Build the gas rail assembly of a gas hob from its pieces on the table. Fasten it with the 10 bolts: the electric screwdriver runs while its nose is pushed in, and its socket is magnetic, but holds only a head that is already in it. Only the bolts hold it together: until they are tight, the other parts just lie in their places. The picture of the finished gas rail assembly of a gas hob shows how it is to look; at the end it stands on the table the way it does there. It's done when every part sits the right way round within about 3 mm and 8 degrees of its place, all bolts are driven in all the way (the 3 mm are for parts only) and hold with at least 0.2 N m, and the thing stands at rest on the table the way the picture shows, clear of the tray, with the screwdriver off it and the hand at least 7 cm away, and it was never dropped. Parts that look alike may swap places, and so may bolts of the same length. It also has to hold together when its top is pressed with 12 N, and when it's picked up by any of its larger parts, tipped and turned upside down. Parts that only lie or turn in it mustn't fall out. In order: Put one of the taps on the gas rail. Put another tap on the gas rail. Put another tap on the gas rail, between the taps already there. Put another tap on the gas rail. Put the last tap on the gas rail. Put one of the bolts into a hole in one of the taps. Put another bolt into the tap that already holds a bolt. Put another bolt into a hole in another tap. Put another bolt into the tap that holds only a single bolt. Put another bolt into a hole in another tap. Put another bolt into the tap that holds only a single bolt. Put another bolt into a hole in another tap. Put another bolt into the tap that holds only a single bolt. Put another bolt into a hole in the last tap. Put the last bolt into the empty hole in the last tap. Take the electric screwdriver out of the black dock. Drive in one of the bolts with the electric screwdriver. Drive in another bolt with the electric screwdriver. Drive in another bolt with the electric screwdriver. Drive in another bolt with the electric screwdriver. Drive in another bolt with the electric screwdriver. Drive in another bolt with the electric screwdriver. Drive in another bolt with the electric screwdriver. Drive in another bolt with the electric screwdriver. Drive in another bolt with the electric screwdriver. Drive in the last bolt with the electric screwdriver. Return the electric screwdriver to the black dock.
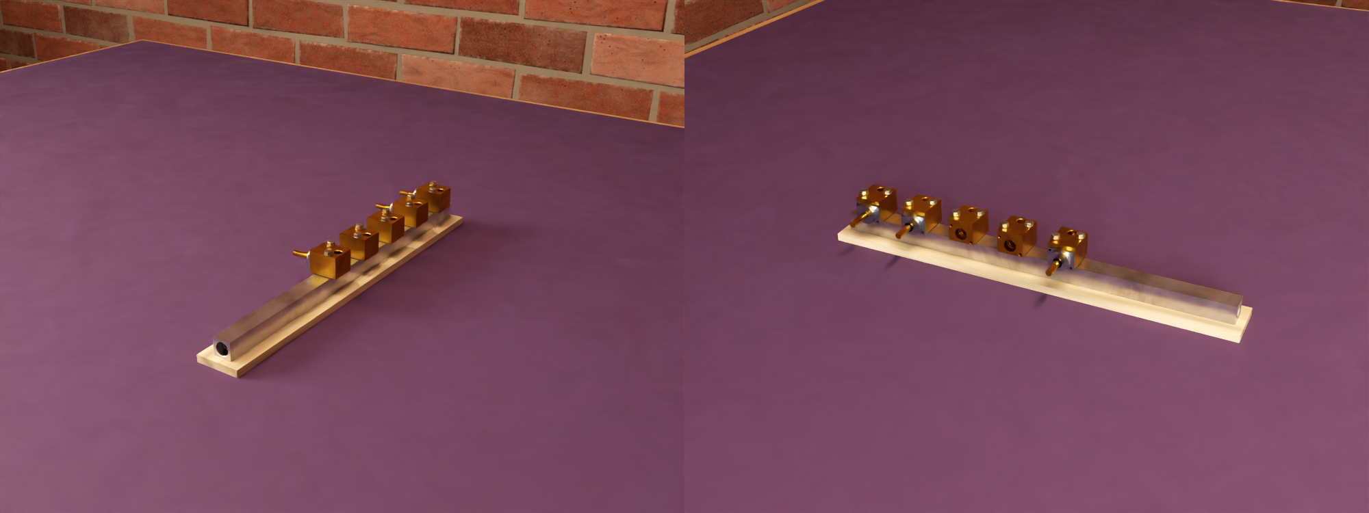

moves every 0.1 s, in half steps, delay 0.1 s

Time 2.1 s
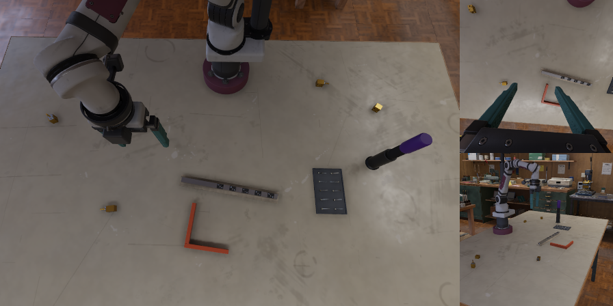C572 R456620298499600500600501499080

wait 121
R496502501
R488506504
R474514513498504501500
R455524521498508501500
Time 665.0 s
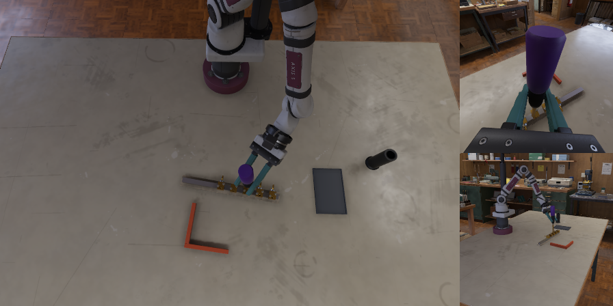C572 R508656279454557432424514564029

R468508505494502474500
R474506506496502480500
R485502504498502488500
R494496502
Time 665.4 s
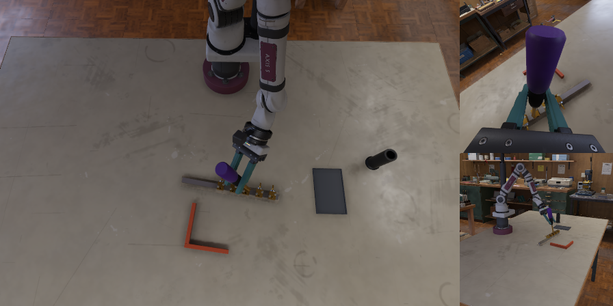C572 R502658280467563430430534563029

R501490502500500503500
R506484501499498508500
R515476493500498526500
R523470487503498542500
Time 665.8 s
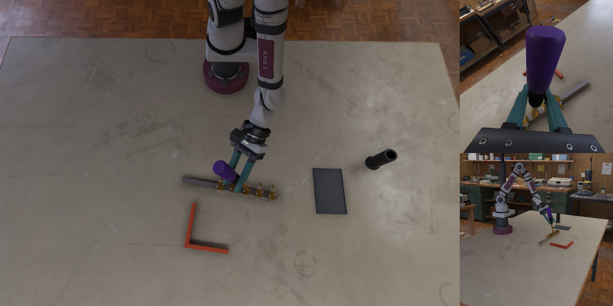C572 R502657280466562430430532563029

R525476483508500548500
R521486481511502542500
R510494484509502527500
R501498489504500512500
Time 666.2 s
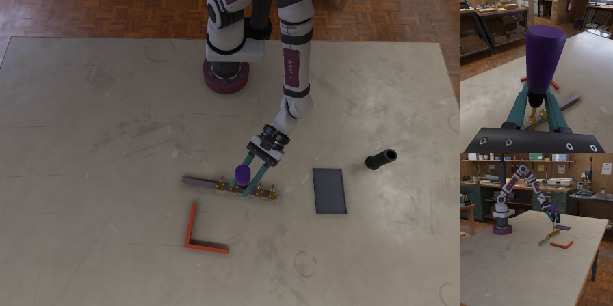C572 R506652276447552433424505564029

R499500496501500504500
hold
hold
hold
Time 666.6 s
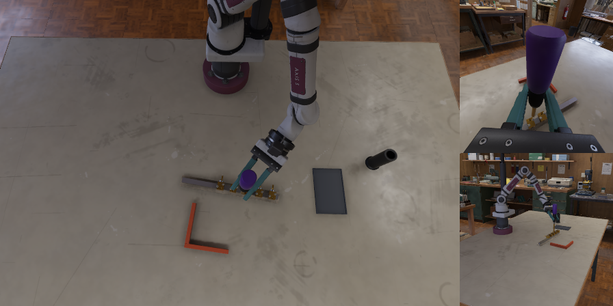C572 R506652275444550434424500565029

hold
hold
R500498500
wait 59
R505500506
R508500514
R507502512
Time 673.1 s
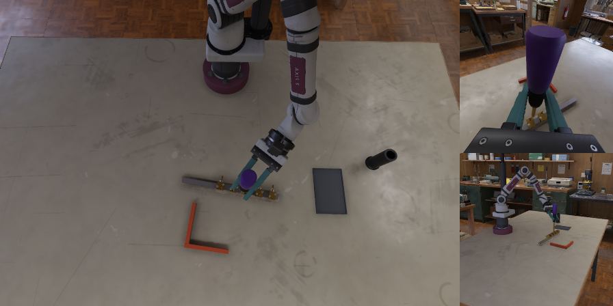C572 R506652275444550434424500565029

R504502505
R501502502
hold
hold
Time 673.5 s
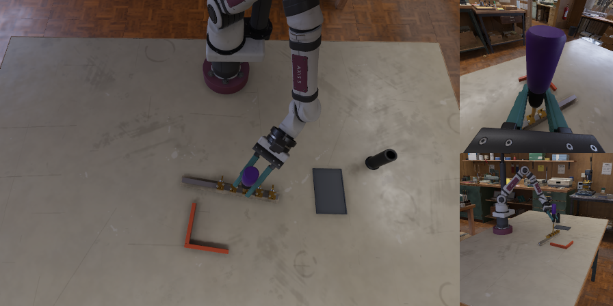C572 R507652277444550434424500565029

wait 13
R500500500
R500504500
R500504500
R500502500
R500502500
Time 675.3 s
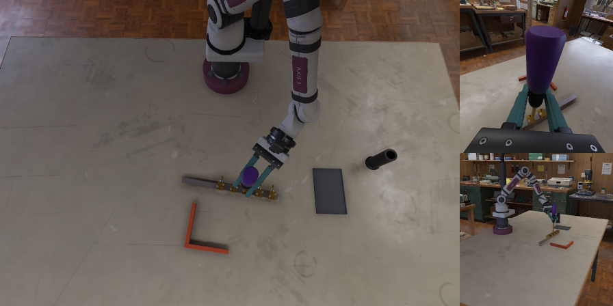C572 R507653277444550434424500565029

R500504500
R500508500
R500510500
R500510500
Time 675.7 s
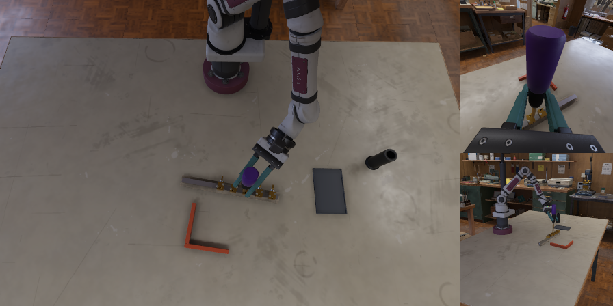C572 R507654277444550434424500565029

hold
R499508498
R499506498
hold
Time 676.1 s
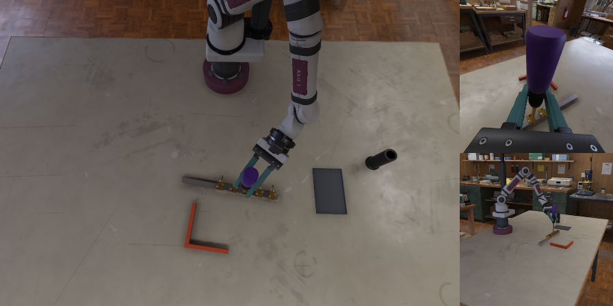C572 R507654277444550434424500565029

R500506497
hold
R500504500
R500504500
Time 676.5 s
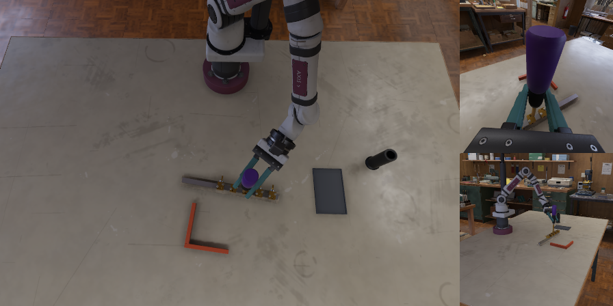C572 R507655277444551434424500565029

hold
R500502500
R500496500
R500496500
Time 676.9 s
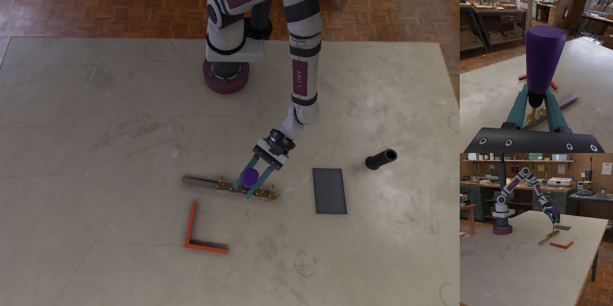C572 R507655277444550434424500565029

hold
hold
hold
hold
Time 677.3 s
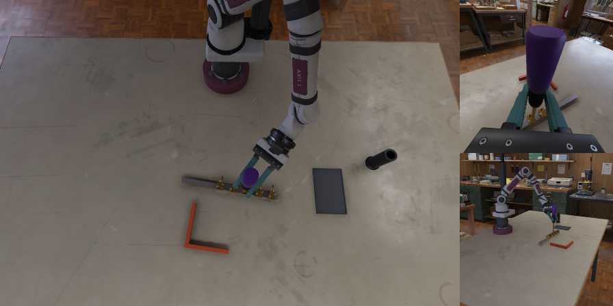C572 R507654277444550434424500565029

hold
hold
hold
hold
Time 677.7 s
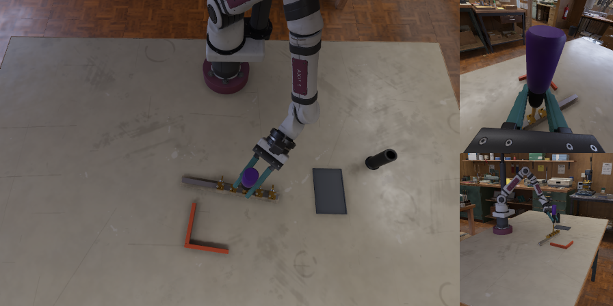C572 R507654277444550434424500565029

hold
hold
hold
hold
